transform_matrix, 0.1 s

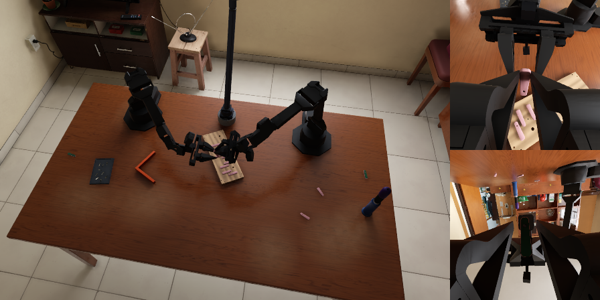R 350 6 173, -1 99 -13, -100 0 2, 28. L 350 17 201, -2 -77 -64, -100 0 3, 12. Camera 1114 200 1395, -54 -10 -83, -18 98 -1
right matrix: -0.021 -1.000 -0.005 0.350 -0.128 -0.003 0.992 0.006 -0.992 0.022 -0.128 0.173; gripper: 0.028
left matrix: 0.027 -1.000 -0.016 0.350 -0.636 -0.005 -0.772 0.017 0.771 0.031 -0.636 0.201; gripper: 0.012

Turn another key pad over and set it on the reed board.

right matrix: -0.023 -1.000 -0.011 0.347 -0.133 -0.008 0.991 0.003 -0.991 0.025 -0.133 0.171
left matrix: 0.027 -0.999 -0.023 0.349 -0.638 0.000 -0.770 0.018 0.769 0.036 -0.638 0.201; gripper: 0.002
